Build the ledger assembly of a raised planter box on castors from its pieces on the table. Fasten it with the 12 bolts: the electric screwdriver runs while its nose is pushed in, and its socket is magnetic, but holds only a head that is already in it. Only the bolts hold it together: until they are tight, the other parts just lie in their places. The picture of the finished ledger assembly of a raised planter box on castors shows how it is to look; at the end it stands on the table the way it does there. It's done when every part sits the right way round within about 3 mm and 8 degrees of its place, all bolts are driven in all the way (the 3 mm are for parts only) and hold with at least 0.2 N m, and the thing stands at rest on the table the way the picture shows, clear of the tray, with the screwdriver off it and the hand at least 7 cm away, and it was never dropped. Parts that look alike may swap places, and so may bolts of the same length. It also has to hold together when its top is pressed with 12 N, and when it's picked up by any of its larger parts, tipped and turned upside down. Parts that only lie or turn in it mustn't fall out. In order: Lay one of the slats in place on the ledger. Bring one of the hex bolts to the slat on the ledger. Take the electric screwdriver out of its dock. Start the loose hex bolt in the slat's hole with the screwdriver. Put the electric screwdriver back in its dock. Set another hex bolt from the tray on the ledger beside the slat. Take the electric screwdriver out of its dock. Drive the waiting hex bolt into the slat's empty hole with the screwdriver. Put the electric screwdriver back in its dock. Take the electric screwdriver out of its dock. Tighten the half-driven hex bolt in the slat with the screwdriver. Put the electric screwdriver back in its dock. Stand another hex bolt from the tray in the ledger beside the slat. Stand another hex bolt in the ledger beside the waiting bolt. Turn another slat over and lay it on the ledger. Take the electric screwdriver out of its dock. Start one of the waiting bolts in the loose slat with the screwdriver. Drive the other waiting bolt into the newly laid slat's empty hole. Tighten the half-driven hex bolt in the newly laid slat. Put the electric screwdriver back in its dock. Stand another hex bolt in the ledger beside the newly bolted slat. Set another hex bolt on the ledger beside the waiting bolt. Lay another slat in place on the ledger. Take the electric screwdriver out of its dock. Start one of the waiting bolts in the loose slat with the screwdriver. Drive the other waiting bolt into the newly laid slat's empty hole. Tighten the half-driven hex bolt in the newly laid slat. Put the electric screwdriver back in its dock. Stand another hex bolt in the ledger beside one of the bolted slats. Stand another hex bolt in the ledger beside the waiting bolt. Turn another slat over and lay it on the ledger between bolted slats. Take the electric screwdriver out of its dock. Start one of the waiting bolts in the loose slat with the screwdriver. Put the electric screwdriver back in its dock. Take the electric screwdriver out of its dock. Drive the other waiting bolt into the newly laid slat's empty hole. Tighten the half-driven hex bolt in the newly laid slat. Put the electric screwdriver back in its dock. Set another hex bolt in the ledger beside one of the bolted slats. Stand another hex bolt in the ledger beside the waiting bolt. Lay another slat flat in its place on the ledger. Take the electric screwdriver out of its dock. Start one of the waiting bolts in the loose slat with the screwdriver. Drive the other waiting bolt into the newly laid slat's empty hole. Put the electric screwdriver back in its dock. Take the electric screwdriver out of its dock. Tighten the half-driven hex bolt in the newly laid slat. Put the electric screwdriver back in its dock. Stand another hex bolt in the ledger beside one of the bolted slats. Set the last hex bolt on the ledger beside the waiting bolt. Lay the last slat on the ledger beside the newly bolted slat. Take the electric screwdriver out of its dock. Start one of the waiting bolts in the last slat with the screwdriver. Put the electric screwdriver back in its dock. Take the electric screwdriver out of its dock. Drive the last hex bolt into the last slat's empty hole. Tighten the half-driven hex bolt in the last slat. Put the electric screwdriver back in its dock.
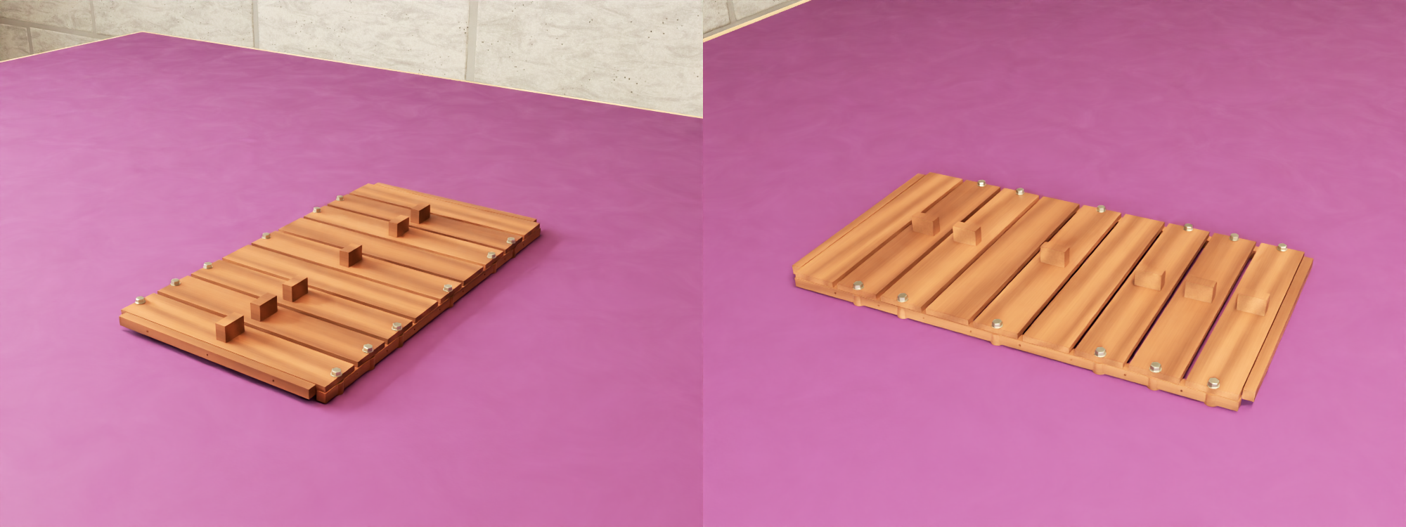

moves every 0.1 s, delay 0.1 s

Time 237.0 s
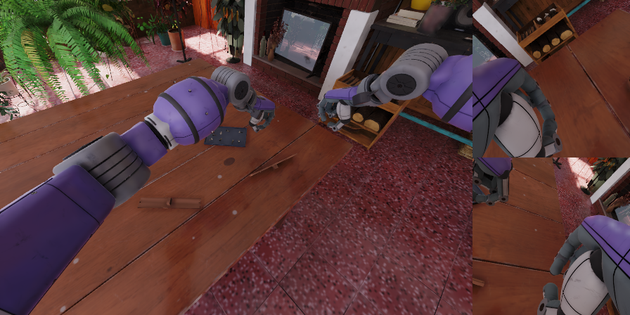C550 R567582357500600500470500596005t517533607i518561608m507544574r490540566e618525274 L523596369505600505426507433000t518460606i519447607m507455563r490457556e454554296 E495550

B485536527
B484538528
B484539528
B484538528
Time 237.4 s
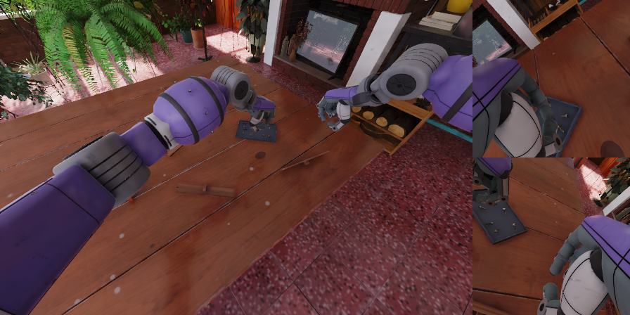C550 R567582357500600500470500596005t517533607i518561608m507544574r490540566e618525274 L523596369504600505426507433000t518460606i519447607m507455563r490457556e453554296 E495550

B484538529
B484539529
B484540529
B483541530
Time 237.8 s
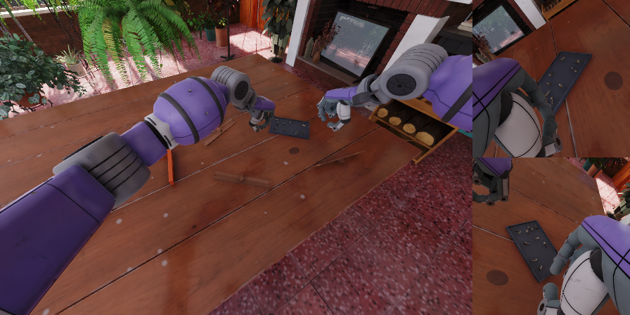C550 R567582357500600500470500596005t517533607i518561608m507544574r490540566e615525274 L523596369505600505426507433000t518460606i519447607m507455563r490457556e451554295 E495550

B483541530
B483540530
B483540530
B483540530
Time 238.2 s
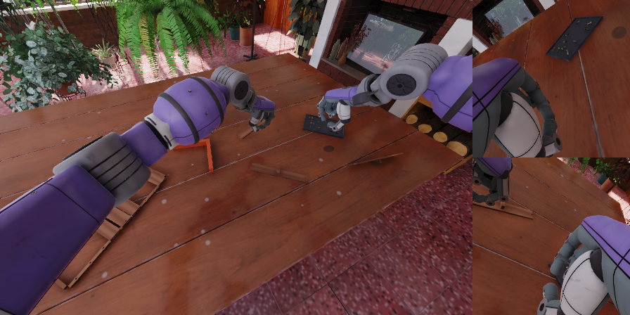C550 R567582357500600500471500596005t517533607i518561608m507544574r490540566e618525274 L523596369505600505426507433000t518460606i519447607m507455563r490457556e454554296 E495550

B483539529
B484538528
B484538528
Li500503498 B485537527
